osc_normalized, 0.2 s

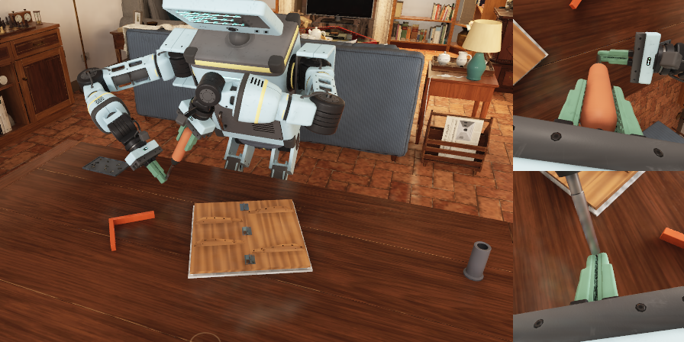R 454 -140 68, 12 71 -69, 99 -17 0, 2. L 471 -39 224, -9 -49 -87, -37 -79 49, 32. Base. Camera 1484 552 784, -82 -29 -50, -34 94 1

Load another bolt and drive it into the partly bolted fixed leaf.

[0.000, 0.000, 0.000, 0.000, 0.000, 0.000, 0.99, -0.002, 0.000, -0.001, 0.022, 0.101, 0.185, 0.99, 0.000, 0.000, 0.000]
